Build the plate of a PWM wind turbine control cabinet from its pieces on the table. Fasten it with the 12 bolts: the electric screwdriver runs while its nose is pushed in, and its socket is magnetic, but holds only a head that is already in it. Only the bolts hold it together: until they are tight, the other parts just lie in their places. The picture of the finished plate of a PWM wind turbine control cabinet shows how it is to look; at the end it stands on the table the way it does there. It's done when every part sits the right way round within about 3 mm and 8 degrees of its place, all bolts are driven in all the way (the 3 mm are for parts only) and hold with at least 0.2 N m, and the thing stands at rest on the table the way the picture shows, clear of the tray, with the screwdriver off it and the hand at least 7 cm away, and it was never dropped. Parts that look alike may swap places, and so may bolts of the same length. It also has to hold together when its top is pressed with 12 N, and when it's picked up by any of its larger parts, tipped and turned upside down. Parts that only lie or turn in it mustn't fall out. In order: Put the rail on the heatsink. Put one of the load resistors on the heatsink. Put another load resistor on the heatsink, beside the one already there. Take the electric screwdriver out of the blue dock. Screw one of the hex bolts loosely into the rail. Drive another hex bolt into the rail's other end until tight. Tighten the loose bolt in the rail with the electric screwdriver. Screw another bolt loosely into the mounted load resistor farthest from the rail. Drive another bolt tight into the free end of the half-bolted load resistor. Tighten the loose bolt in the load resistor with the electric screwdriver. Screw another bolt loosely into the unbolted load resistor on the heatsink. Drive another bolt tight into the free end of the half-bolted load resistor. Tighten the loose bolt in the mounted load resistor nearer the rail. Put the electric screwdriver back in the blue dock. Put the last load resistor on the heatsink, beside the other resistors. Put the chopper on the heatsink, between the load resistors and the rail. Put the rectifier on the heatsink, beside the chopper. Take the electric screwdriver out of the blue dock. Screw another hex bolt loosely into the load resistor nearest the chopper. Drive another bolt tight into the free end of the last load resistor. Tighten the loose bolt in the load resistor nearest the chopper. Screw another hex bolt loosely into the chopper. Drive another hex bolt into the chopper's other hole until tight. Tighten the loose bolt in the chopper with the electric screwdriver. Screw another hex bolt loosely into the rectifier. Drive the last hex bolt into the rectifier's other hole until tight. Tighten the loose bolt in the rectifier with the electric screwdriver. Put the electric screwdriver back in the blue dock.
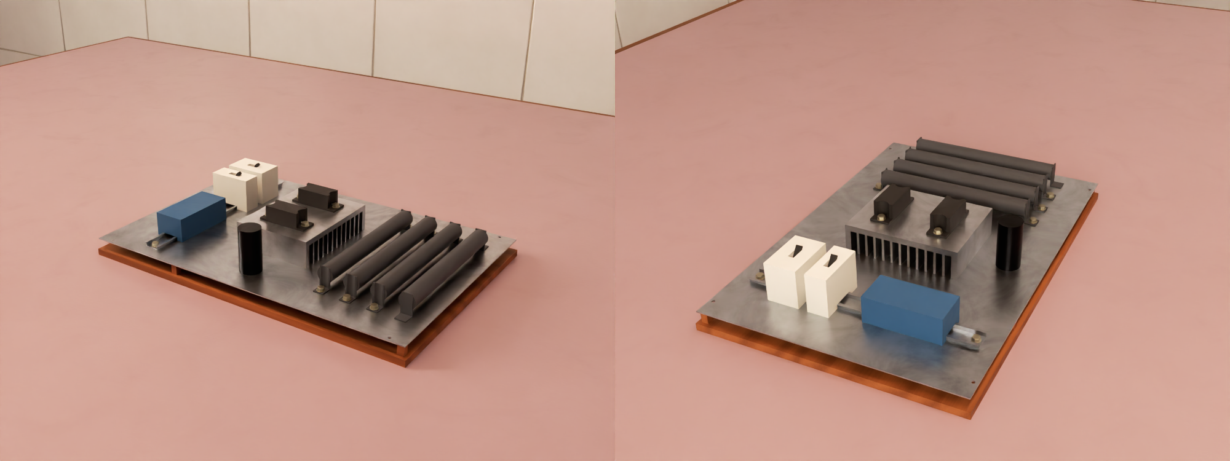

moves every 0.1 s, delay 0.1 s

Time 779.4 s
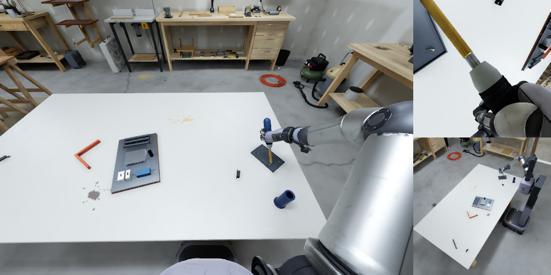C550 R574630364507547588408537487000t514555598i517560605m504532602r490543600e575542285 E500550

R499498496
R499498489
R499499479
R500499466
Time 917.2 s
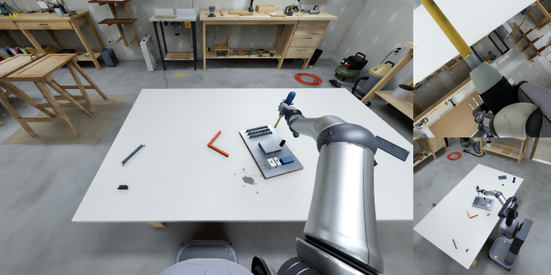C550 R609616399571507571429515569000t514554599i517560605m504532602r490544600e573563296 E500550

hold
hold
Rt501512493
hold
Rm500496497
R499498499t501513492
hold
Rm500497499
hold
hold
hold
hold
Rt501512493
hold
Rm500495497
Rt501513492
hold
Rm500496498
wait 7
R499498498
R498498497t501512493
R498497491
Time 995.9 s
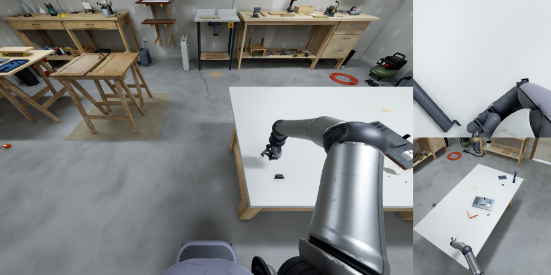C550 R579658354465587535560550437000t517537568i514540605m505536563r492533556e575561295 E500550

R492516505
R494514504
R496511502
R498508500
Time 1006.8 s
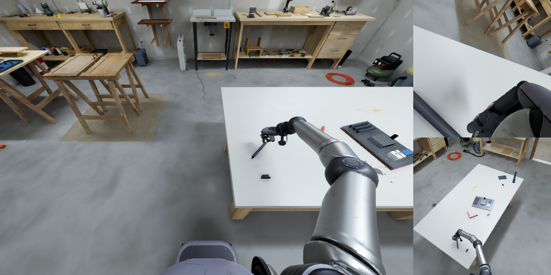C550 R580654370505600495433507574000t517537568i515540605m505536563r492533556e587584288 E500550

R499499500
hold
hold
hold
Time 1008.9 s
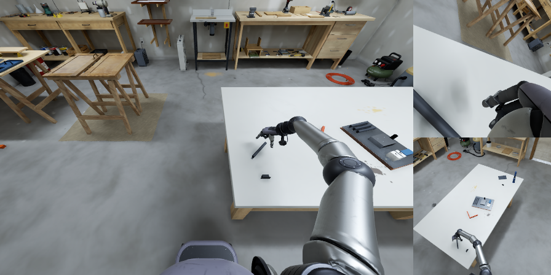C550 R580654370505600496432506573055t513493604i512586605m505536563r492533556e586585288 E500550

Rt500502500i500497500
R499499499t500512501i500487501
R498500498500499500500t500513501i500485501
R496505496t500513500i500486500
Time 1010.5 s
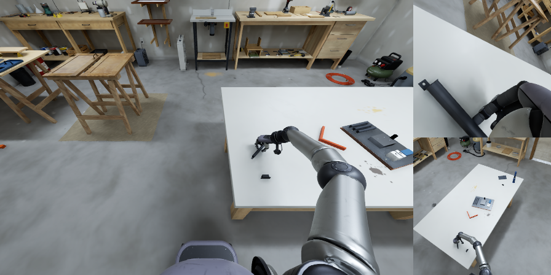C550 R576666367505600496429506570009t513522604i513552604m505536558r492533553e586590288 E500550

Ri499506501m500500502
Ri499507501m500500502
Rt500505500i500496500m500501503
Rt500506500i500495500
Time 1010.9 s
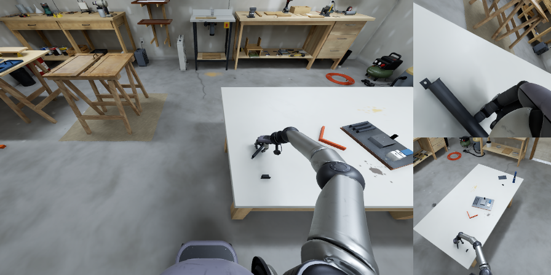C550 R576667367505600496429507570012t513522605i513558606m505536560r492533556e585591288 E500550

Ri501494500
Rt500505500i501494500m500500501
Rt500503500i501494500
Rt500502499i500497499
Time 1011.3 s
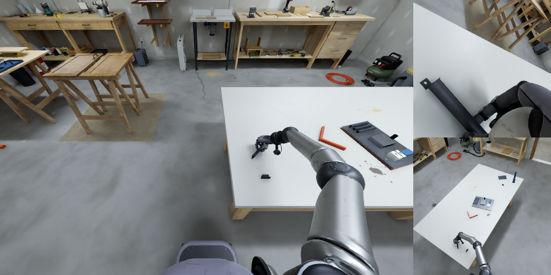C550 R576667367505600496429507570004t513528605i513551606m505537562r492533556e585591288 E500550

Rt501506498i501494498m500500498r500501498
Rm500500497r500500497
Rt500507498i501493498
Rm500500497r500500498
Rm500500497r500500498
R499498499r500500498
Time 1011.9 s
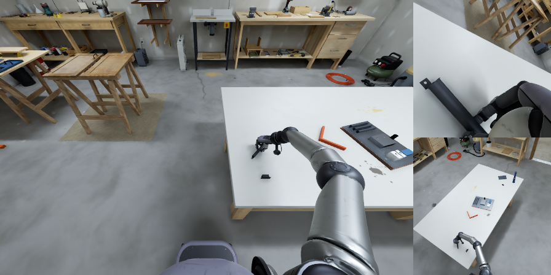C550 R576667367505600496429507570003t513528604i513550606m505537560r492534553e585591288 E500550

R499497499m500500497r500500498
R499494499r500501498e504500497
R499490499
R499484499
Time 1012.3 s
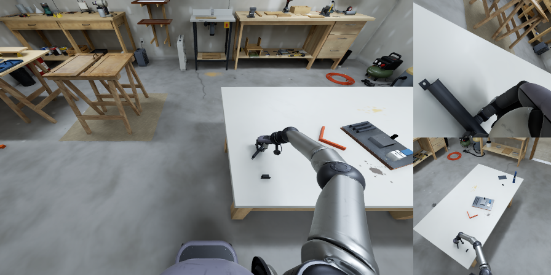C550 R576666367505600496429507570003t512528604i513550606m505537556r492534550e586590288 E500550

R499478499t501507498
R499474499
R499475499
R499480499
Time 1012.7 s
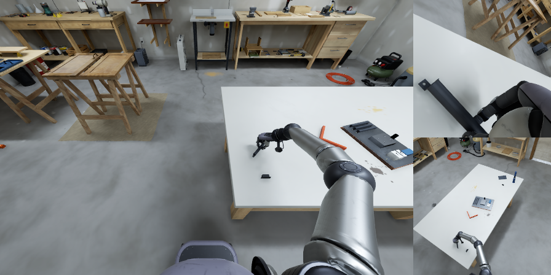C550 R576660367505600496429506570003t513528604i513550606m505537556r492535550e588587287 E500550

R499487499
R499493499
hold
hold
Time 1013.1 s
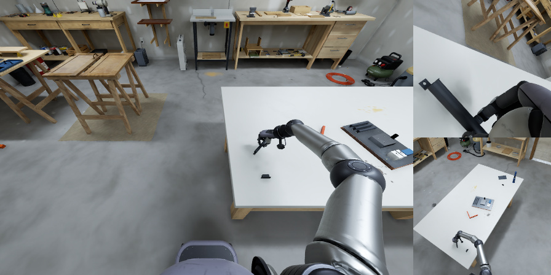C550 R576656367505600496429506570003t513528604i513550606m505537556r492535550e589584286 E500550

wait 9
R499497499
R499495499
R499492499
R499489500
R499488500
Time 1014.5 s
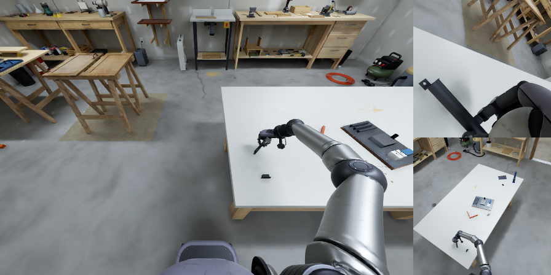C550 R576655367505600496429507570003t513528604i513550606m505537556r492535550e589583286 E500550

R499490500
hold
R499496499t502506499
hold
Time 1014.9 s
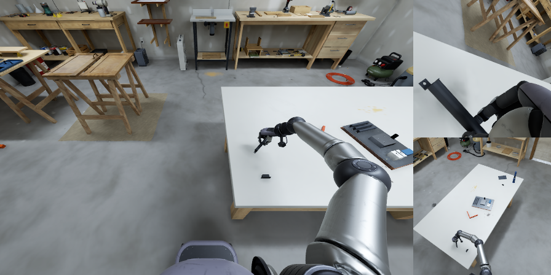C550 R576652367505600496429507570003t513528604i513550606m505537556r492535550e590582285 E500550

hold
hold
Rt500507498
hold
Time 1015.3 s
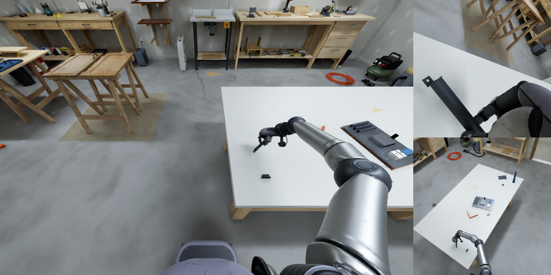C550 R576652367505600496429507570003t514528605i513550606m505537556r492535550e590582285 E500550

hold
B500499500
B501495500
B501487500
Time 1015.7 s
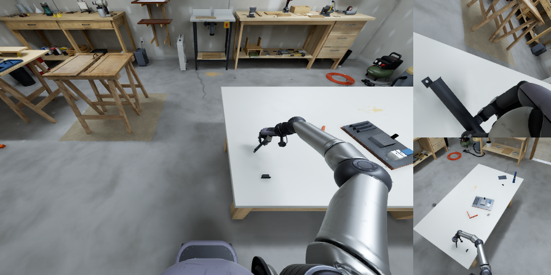C550 R576652367505600496429507570003t513528605i513550606m505537556r492535550e590582285 E500550

B502478500
B503470500
B504463500
B505456500
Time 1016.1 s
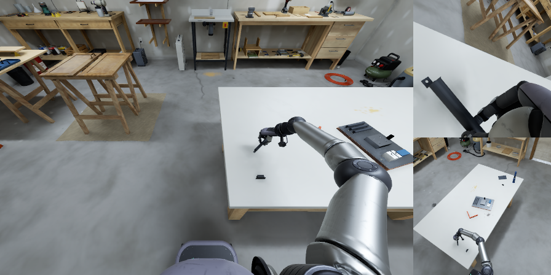C550 R577652367505600496429507570003t513528605i513550606m505537556r492535550e591582285 E500550

Ri501493498 B506450500
B506444499
B506440499
Rt500506498 B507436500
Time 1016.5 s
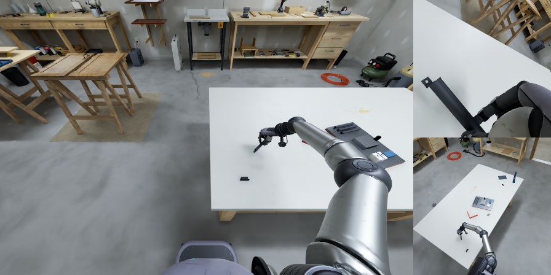C550 R577652367505600496429507570003t513528605i513550606m505537556r492535550e591582285 E500550

B508433500
B508431500
B507430500
B507430499
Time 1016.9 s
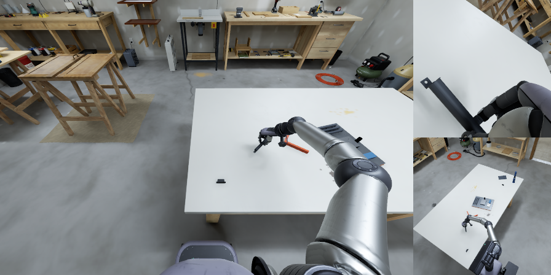C550 R576652367505600496429507570003t513528605i513550606m505537556r492535550e590582285 E500550

B507431499
B508433500
B507436500
B507440500
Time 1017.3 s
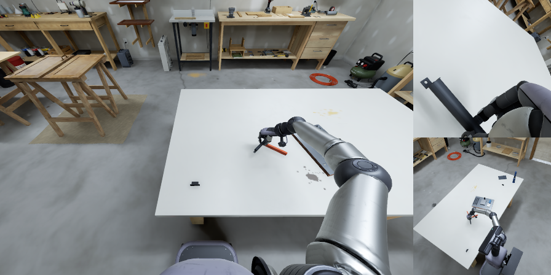C550 R576652367505600496429506570003t513528605i513550606m505537556r492535550e590582285 E500550

B506445500
B505450500
B504457499
B504464499
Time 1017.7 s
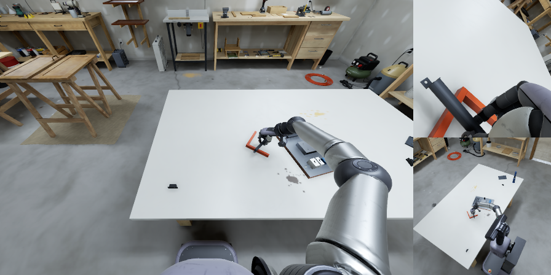C550 R576652367505600496429507570003t513528605i513550606m505537556r492535550e589582285 E500550

B504472500
R498498499 B503479500
B501487500
B501494500
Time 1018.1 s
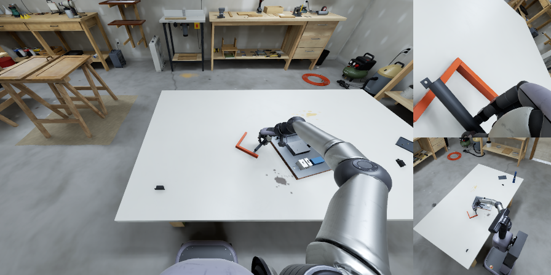C550 R576652367505600496429506570003t513528605i513550606m505537556r492535550e589582285 E500550

B507491500
B516480500
R502501501500500500500t500507498 B525469500
B529463500
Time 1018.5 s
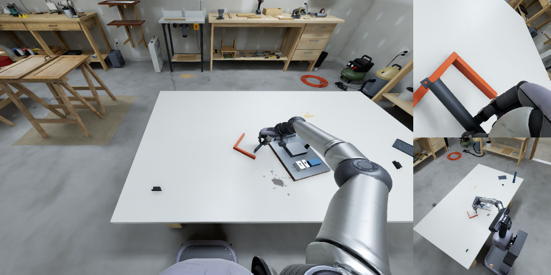C550 R577651367506600496429507570003t513528605i513550606m505537556r492535550e592582287 E500550

R502501501 B528464500
B523471500
B513484500
hold
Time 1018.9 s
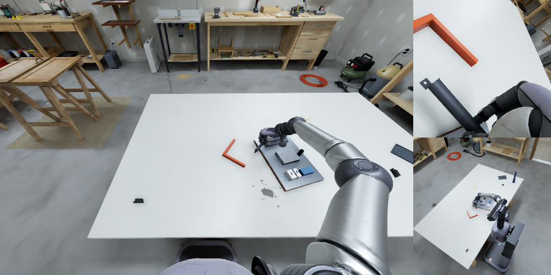C550 R576653366505600496429506570003t513528605i513550606m505537556r492535550e589582284 E500550

hold
hold
hold
hold
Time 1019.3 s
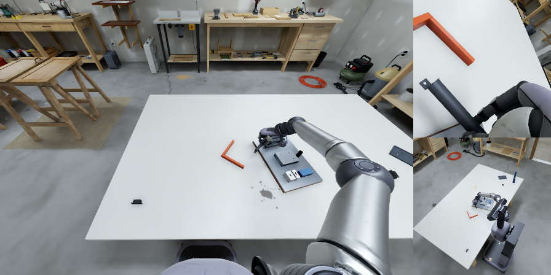C550 R576651367505600496429507570003t513528605i513550606m505537556r492535550e591582286 E500550

hold
hold
hold
hold
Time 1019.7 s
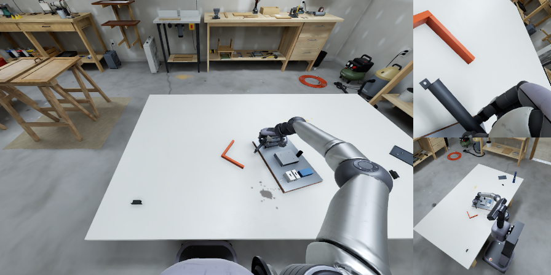C550 R576652367505600496429507570003t513528605i513550606m505537556r492535550e590582285 E500550

hold
hold
hold
hold
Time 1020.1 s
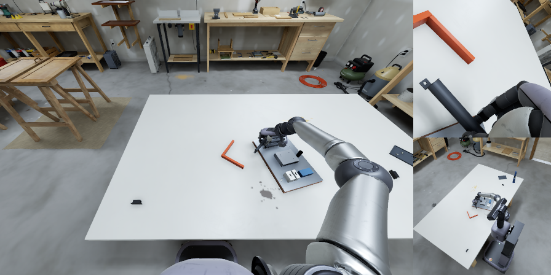C550 R576652367505600496429507570003t513528605i513550606m505537556r492535550e590582285 E500550

hold
hold
R500498499
R503498499501502500500
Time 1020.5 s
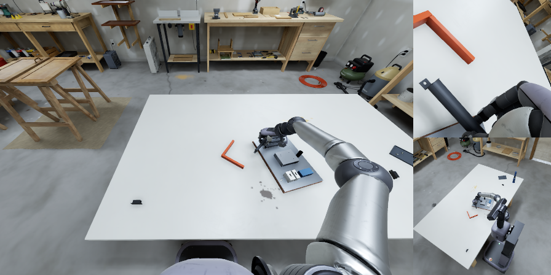C550 R576652367505600496429507570003t513528605i513550606m505537556r492535550e590582285 E500550

R509498498501506501500
R517498498502511501500
R527498498503516502500
R535498498504520502500
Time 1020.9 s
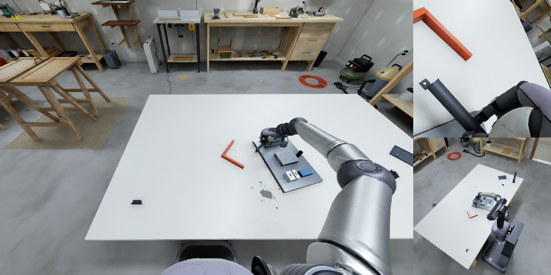C550 R579652366504600497433505574003t513528605i513550606m505537556r492535550e591582284 E500550

R540498497505523502500
R541499496505524502500
R540501496505525502500
R535504496505522502500
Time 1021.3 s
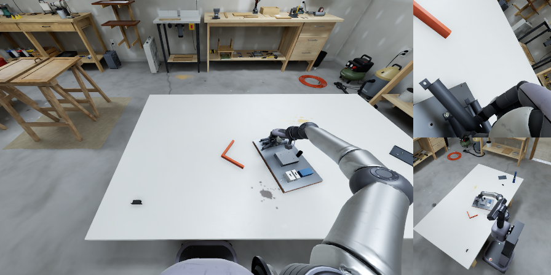C550 R590652366502600501452500587003t513528605i513550606m505537556r492535550e596581279 E500550

R527507497504518502500
R517509498503513501500
R509507498
R504504498501504500500
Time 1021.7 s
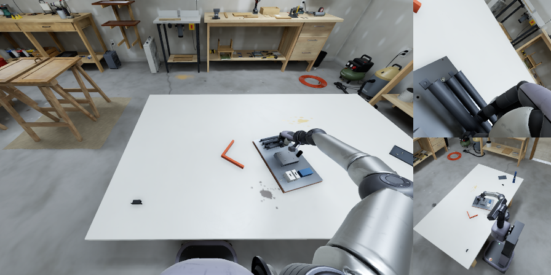C550 R600654365500600505471495596003t513528605i513550606m505537556r492535550e598581275 E500550

hold
R500500499
hold
hold
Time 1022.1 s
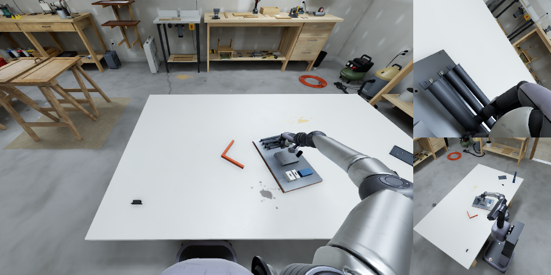C550 R601656365500600506475494597003t513528605i513550606m505537556r492535550e598582275 E500550

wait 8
Rt501507498
hold
hold
hold
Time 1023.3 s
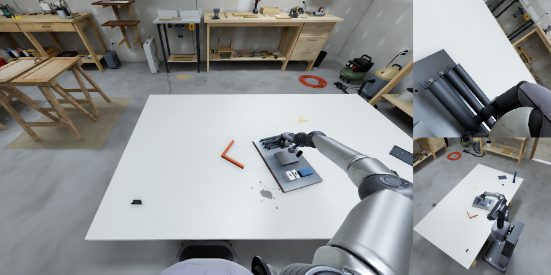C550 R601656365500600506475494597003t513528605i513550606m505537556r492535550e598582275 E500550

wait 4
Rt501506498
hold
R499499499t501506499i501494498
R499501499m500500501
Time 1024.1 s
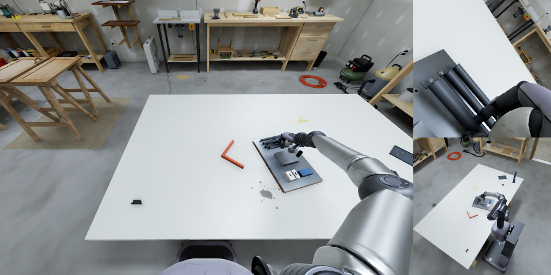C550 R601656365500600506475494597003t513528604i513550606m505537556r492535550e598582275 E500550

R499503499
R499504499t500506498
R499505499r500500501
R499505499
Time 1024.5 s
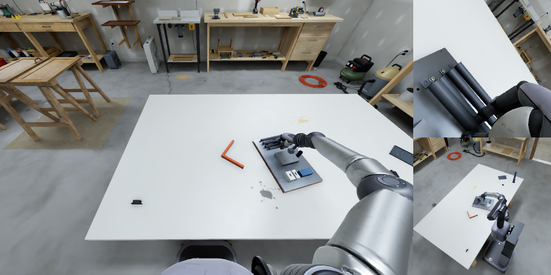C550 R601657365500600506475494597003t513528605i514550606m505537557r492535550e598583275 E500550

R499505499i500495499
R499504499t501506499
R499503499
R499502499
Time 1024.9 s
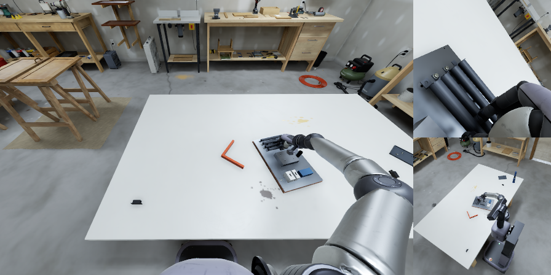C550 R601659365500600506475494597003t513528605i513550606m505537557r492535551e598584276 E500550

R499501499
Ri501494498
hold
R499499500
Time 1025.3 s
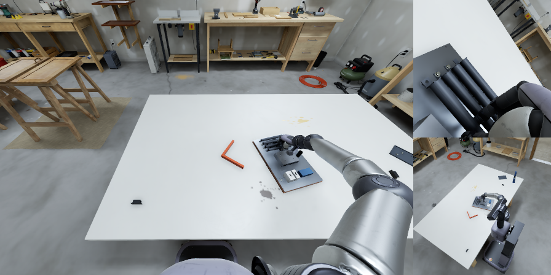C550 R601660365500600506475494597003t513528605i513550606m505537557r492535551e597584276 E500550

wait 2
R499498499
hold
Rt500505498
hold
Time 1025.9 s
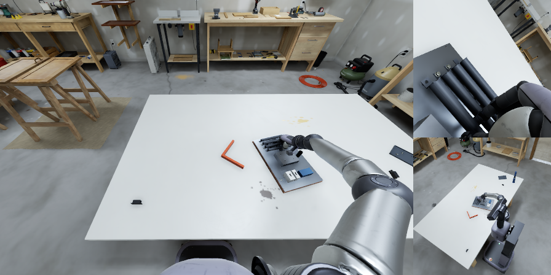C550 R601660365500600506475494597003t513528605i513550606m505537557r492535551e597585276 E500550

hold
hold
Ri501495499
hold
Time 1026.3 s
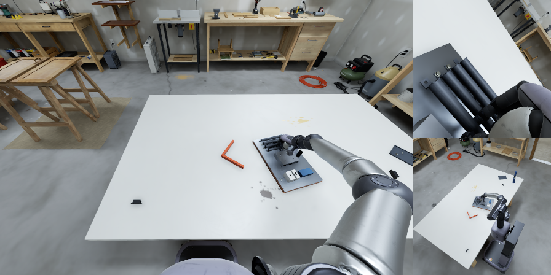C550 R601660365500600506475494597003t513527605i513550606m505537557r492535551e597585276 E500550

R499499500
R499500500
R499500499
R499500499501499499500
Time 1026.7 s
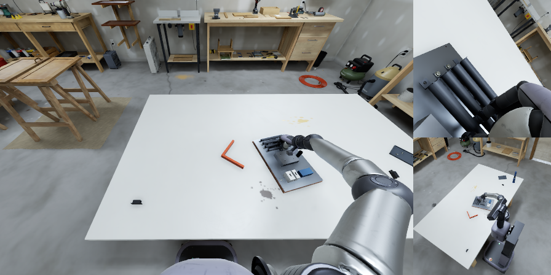C550 R601661365500600506475494597003t513528605i513550606m505537557r492535551e597585276 E500550

R500501499t500504499i500496498
Rt500502500i500498500
Rt500499500i500501500
Rt500498500i500502500
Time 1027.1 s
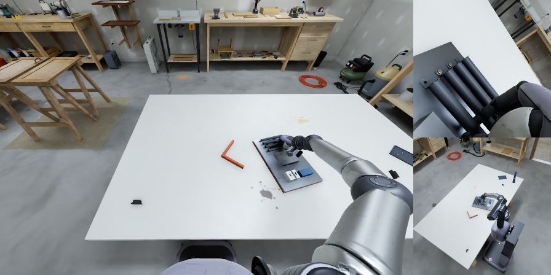C550 R601661365500600506474494596004t513527605i513550606m505537557r492535551e597585276 E500550

Rt500497500i500503500
Rt500496500i500503500
hold
Rt500496500
Rt500495500i499503500
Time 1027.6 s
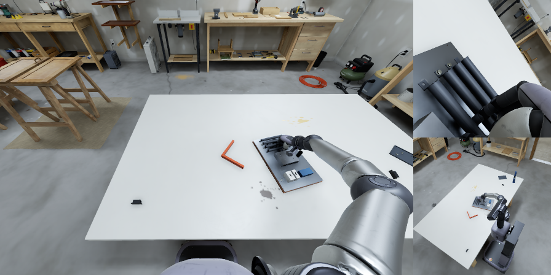C550 R602661365501600507474494596006t513526604i513553606m505537557r492535551e597585276 E500550

hold
Rt500494500i499504500
hold
Rt500493501i499505501
Rt500492501
R499499498
R499497498t501491502i500506501
R499495499
R499492499500500500500i500506501
